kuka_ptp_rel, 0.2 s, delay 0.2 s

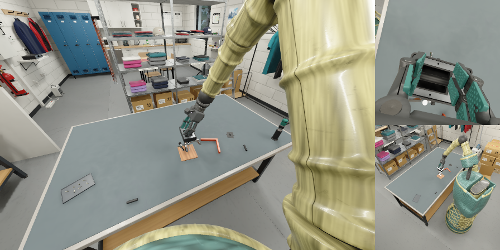R joints 144 1 3 109 37 -45 56, 698 -95 229, -6 47 -88, 99 13 0, 52. Torso joints 610. Base. Head -9 38. Camera 135 -14 711, 78 -12 -62, -15 -99 0

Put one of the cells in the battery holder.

GRIP(68.1)
